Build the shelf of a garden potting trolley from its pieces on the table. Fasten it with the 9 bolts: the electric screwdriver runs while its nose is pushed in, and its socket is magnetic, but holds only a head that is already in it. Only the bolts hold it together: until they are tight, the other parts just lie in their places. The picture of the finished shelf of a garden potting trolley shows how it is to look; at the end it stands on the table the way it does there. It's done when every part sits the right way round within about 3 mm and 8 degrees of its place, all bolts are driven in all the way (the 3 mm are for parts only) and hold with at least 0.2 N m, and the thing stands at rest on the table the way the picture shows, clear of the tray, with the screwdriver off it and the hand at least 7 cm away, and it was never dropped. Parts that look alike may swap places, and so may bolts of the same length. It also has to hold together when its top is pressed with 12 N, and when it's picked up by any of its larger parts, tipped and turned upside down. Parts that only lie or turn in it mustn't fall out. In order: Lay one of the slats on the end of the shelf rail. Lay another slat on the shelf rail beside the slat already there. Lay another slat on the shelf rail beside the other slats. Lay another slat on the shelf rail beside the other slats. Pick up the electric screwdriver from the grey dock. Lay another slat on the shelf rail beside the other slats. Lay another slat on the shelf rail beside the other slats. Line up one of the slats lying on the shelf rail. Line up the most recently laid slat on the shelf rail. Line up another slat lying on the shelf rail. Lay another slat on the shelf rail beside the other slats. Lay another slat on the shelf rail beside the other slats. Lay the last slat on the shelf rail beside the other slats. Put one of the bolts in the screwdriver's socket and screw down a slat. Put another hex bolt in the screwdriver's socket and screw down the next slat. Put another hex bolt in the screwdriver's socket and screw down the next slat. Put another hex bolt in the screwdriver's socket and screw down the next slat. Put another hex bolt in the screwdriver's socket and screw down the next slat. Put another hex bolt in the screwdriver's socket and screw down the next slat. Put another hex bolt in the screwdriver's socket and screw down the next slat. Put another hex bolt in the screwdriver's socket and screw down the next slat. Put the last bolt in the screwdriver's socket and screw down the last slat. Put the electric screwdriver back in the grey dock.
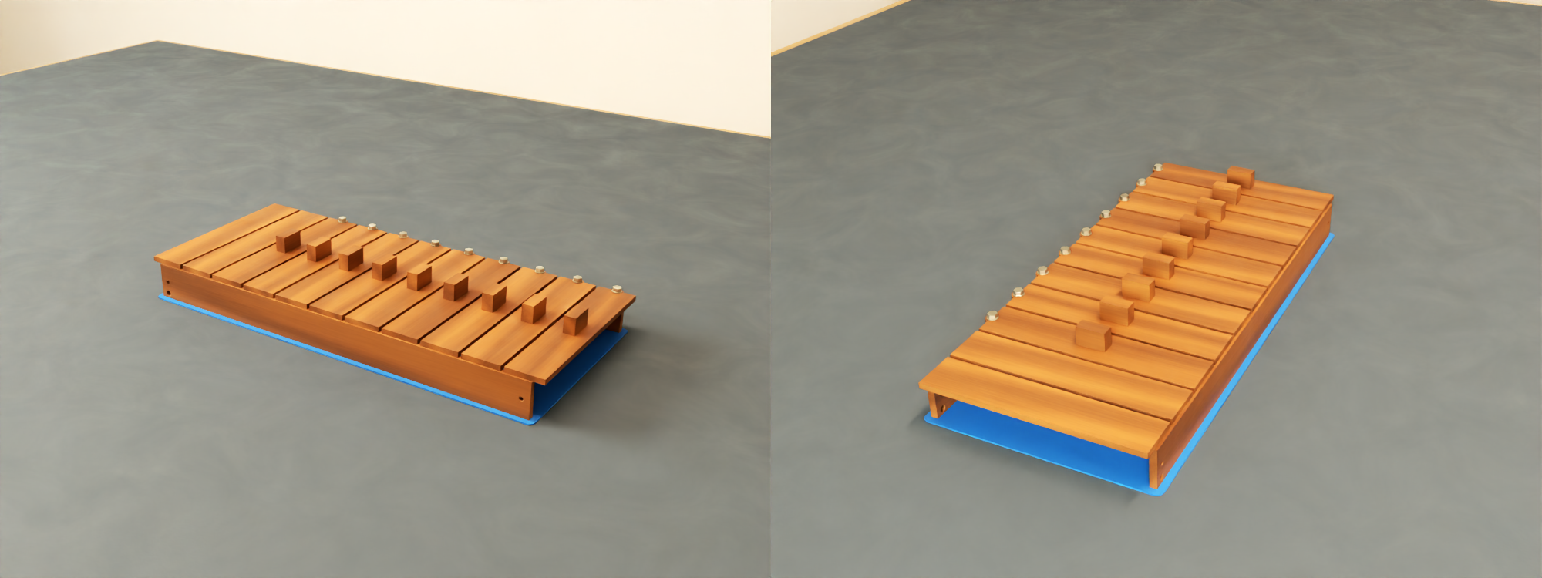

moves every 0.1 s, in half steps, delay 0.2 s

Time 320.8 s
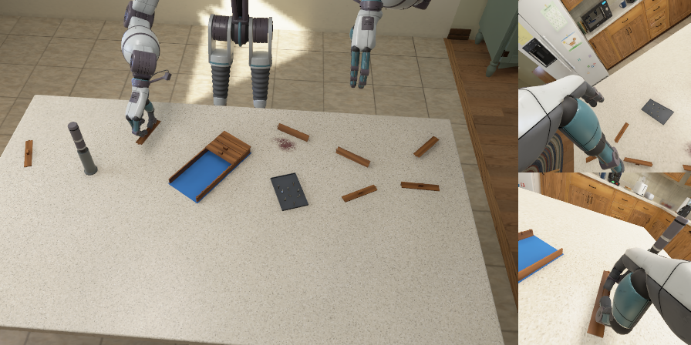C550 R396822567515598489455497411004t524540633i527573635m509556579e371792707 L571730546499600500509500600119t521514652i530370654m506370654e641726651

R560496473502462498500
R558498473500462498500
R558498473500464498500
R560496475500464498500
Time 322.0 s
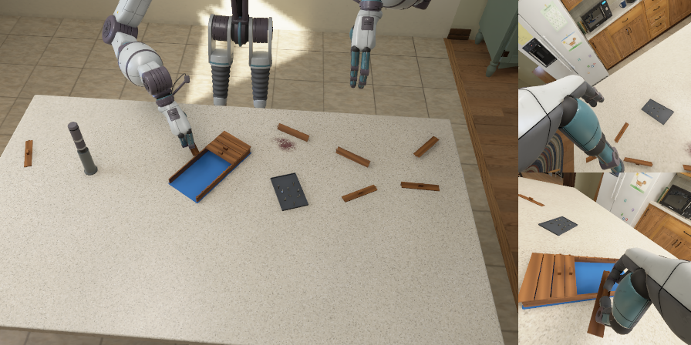C550 R437821551516599505537499407004t524540633i527573635m509556579e360786669 L571730546500600500509500600119t521514652i530370654m506370654e641726651

R562496471500464500500
R560498473502464500500
R550508478502470498500
R537520483500478498500
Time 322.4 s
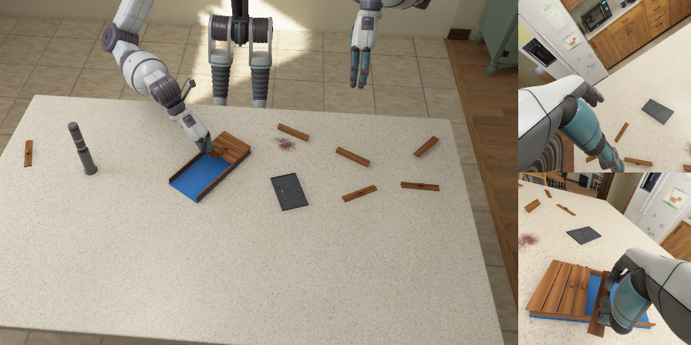C550 R451820546513599510561500421004t524540633i527573635m509556579e363784653 L571730546500600500509500600119t521514652i530370654m506370654e641726651

R521534490500488500500
R506542497500496500500
R500536500
R500524500
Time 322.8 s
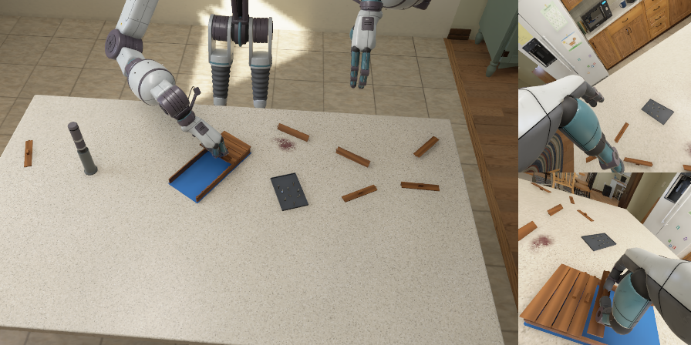C550 R459824542512598513574500432004t524540633i527573635m509556579e369784644 L571730546499600500509500600119t521514652i530370654m506370654e641726651

R500512498
hold
hold
hold
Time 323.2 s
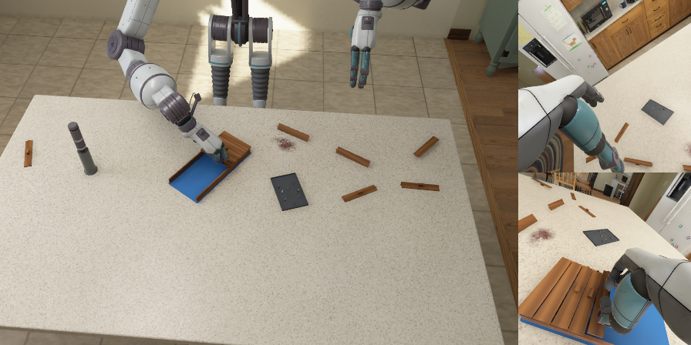C550 R459830542512598513574500433004t524540633i527573635m509556579e370785645 L571730547499600500509500600119t521514652i530370654m506370654e641726651

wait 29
Rt501504499
hold
hold
hold
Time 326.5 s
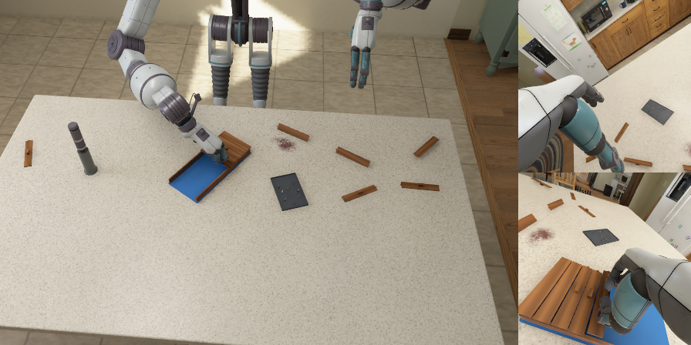C550 R459830542512598513574500433004t525540633i527573635m509556579e370785645 L571730546499600500509500600119t521514652i530370654m506370654e641726651

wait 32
R498500500500498500500
R494502501502498498500
R492504499504498498500
R494504499502498498500t501505498
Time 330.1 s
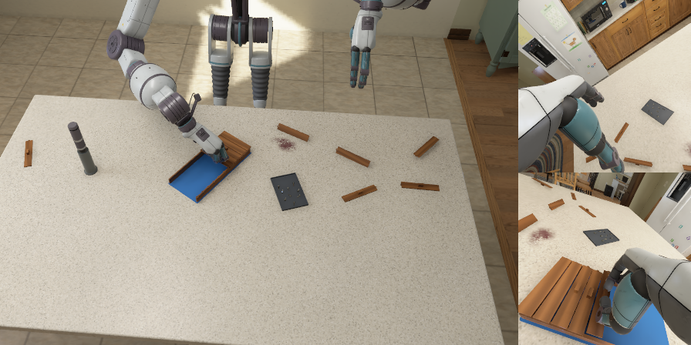C550 R459830542512598513574500433004t525539633i527573635m509556579e370785645 L571730547499600500509500600119t521514652i530370654m506370654e641726651

R496506498
R498508502
R500508502502500500500
R500506500
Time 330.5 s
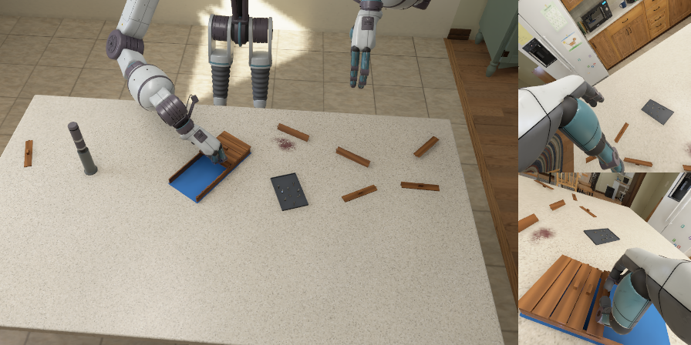C550 R458831542513598514575500434004t525539633i527573635m509556579e369784645 L571730546499600500509500600119t521514652i530370654m506370654e641726651

hold
hold
R500500500
hold
hold
